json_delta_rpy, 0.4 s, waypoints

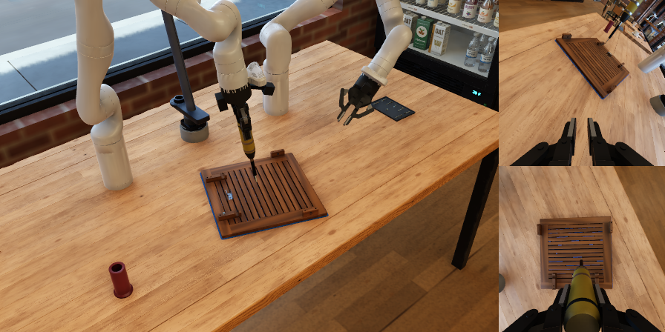R 418 -84 1032, 2 16 -99, 91 -40 -5, 33. L 388 346 873, 0 -76 -65, -81 -38 44, 16. Camera 1337 -752 1770, -64 47 -61, 62 79 -4

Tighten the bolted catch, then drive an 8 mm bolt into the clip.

{"right": {"position": {"x": 6.3, "y": -81.1, "z": -10.0}, "rotation": {"roll": -6.9, "pitch": 0.1, "yaw": 0.0}, "grip": 0.27}, "left": {"position": {"x": -5.1, "y": 42.1, "z": -10.0}, "rotation": {"roll": 7.0, "pitch": 11.4, "yaw": 11.9}, "grip": 0.14}}
